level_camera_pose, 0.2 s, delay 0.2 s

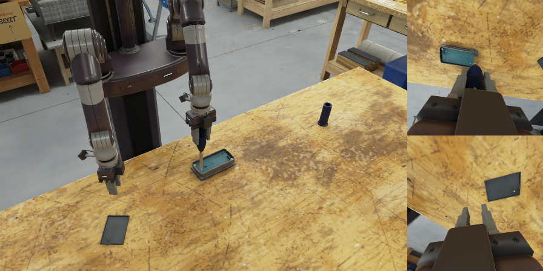R -311 894 780, 0 100 1, -8 1 -100, 30. L -12 797 924, 0 100 0, -85 0 -53, 37. Base. Camera 1767, 0 65 76, 100 0 0
R422723445500600501492501400030 L497699481500600500415500447037 B500500500

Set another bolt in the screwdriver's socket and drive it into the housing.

L497702481500600500415500447027
